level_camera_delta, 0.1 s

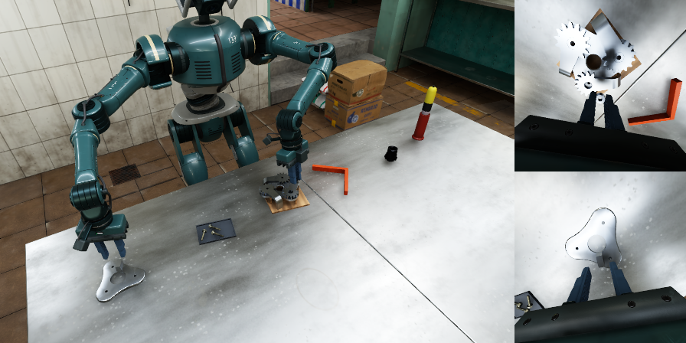R -409 733 593, 0 100 0, -99 0 -12, 34. L 106 717 874, 12 99 -10, 65 0 76, 15. Base. Camera 806, -2 62 79, 100 3 0

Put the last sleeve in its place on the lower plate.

R500500500500500500500 L485512484499500499485 B500500500
